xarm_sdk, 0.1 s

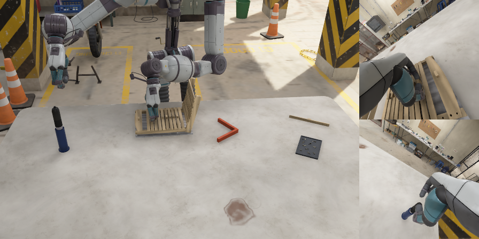R 341 -682 298, 5 0 -100, 91 -41 4, 14, tips 24 34 133, 26 83 135, 9 54 93. L 356 -302 37, 4 -1 -100, -97 25 -4, 5, tips 24 -39 133, 27 -73 136, 9 -56 79. Base. Camera 1711 -815 966, -75 37 -54, 44 90 0
right.set_servo_cartesian([341.5, -682.1, 298.2, 177.5, -0.9, 65.6])
right.set_gripper_position(103)
right.move_thumb(24.2, 33.7, 133.1)
right.move_index(25.6, 82.6, 135.0)
right.move_middle(8.5, 54.3, 92.7)
left.set_servo_cartesian([356.5, -302.3, 37.2, -177.8, 0.0, -104.4])
left.set_gripper_position(34)
left.move_thumb(24.2, -39.3, 133.2)
left.move_index(26.7, -72.8, 135.7)
left.move_middle(8.8, -55.9, 78.7)
base.move(0.0, 0.0, 0.0)

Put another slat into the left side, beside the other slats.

right.set_gripper_position(104)
right.move_thumb(24.1, 33.3, 133.2)
right.move_index(25.1, 83.2, 135.7)
right.move_middle(8.5, 54.0, 92.3)
left.set_servo_cartesian([356.8, -301.4, 34.8, -177.8, 0.0, -104.4])
left.set_gripper_position(0)
left.move_thumb(24.7, -43.4, 131.8)
left.move_index(27.8, -68.6, 133.5)
left.move_middle(8.8, -55.5, 78.2)
base.move(-0.2, -0.2, 0.0)
